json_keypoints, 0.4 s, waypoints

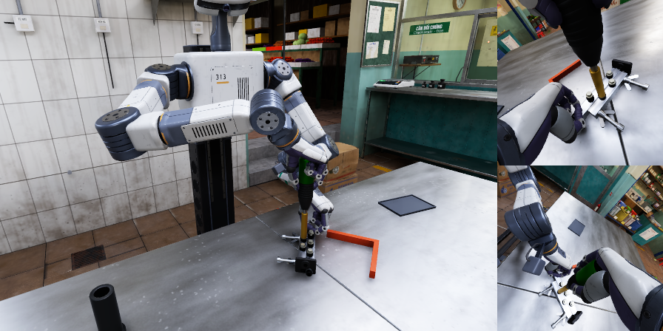R 543 -40 181, -8 4 -100, 18 98 3, 22, tips 16 30 124, 24 64 126, 6 70 126, -10 43 56, -22 41 50. L 526 13 10, 10 -26 -96, -95 -31 -2, 0, tips 18 -44 101, 20 -51 104, 7 -45 62, -10 -43 56, -21 -41 51. Camera 1041 -486 474, -81 48 -35, 51 86 -2
{"right": {"points": [553.4, -45.2, 300.4, 539.6, -60.3, 180.4, 547.0, -19.4, 181.6], "thumb": [16.2, 30.5, 123.7], "index": [24.3, 64.0, 125.5], "middle": [6.1, 70.2, 126.1], "ring": [-10.4, 43.3, 56.0], "little": [-21.7, 41.4, 50.4]}, "left": {"points": [513.1, 43.4, 125.4, 516.1, 9.6, 9.9, 535.0, 15.9, 10.2], "thumb": [17.6, -44.5, 101.4], "index": [20.0, -50.6, 104.1], "middle": [6.7, -45.2, 62.4], "ring": [-10.1, -43.2, 55.9], "little": [-21.4, -41.5, 50.8]}}

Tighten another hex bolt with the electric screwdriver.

{"right": {"points": [556.9, -45.4, 296.9, 541.5, -64.4, 176.7, 550.4, -14.7, 178.3], "thumb": [16.3, 25.3, 123.7], "index": [24.4, 69.7, 125.5], "middle": [5.9, 74.9, 126.0], "little": [-21.6, 41.5, 50.4]}, "left": {"points": [513.0, 43.9, 108.0, 513.4, 10.9, -7.8, 532.6, 17.2, -7.8], "thumb": [18.0, -46.1, 103.5], "index": [20.0, -46.9, 104.7], "middle": [6.6, -45.0, 63.2], "ring": [-10.1, -43.3, 55.8], "little": [-21.1, -41.0, 51.0]}}
